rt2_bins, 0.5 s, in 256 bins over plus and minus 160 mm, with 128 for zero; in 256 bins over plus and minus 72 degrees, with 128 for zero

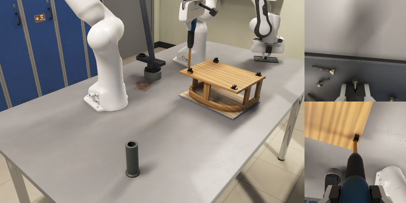R 290 -79 347, 2 0 -100, 19 -98 1, 34. L 376 717 16, 0 0 -100, 85 53 0, 2. Camera 939 -1093 620, -58 67 -47, 76 65 0

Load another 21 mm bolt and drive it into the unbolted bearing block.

0 128 128 125 128 128 128 254 128 128 128 128 128 128 254
